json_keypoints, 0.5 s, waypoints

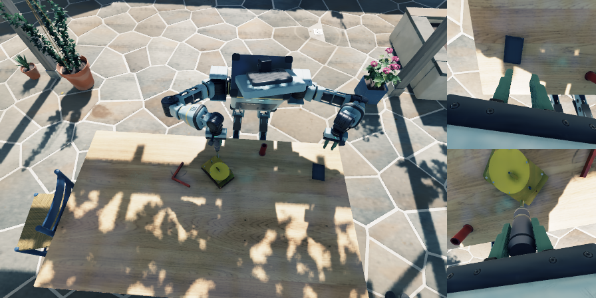R 442 -231 1021, -1 1 -100, 0 -100 -1, 34. L 441 394 1039, 15 0 -99, -23 -97 -3, 30. Base. Camera 1157 -151 2187, -50 -3 -86, -6 100 0
{"right": {"points": [444.2, -232.4, 1140.7, 442.4, -203.7, 1021.1, 442.4, -257.9, 1020.4]}, "left": {"points": [423.7, 394.3, 1158.1, 435.5, 369.9, 1038.5, 446.8, 418.8, 1040.2]}, "base": [0.0, 0.0, 0.000]}

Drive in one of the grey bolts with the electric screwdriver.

{"right": {"points": [438.1, -235.7, 1138.4, 435.9, -212.7, 1018.6, 435.9, -256.9, 1018.2]}, "left": {"points": [423.5, 394.4, 1158.1, 435.3, 370.0, 1038.5, 446.6, 418.9, 1040.2]}, "base": [0.1, -0.2, 0.000]}
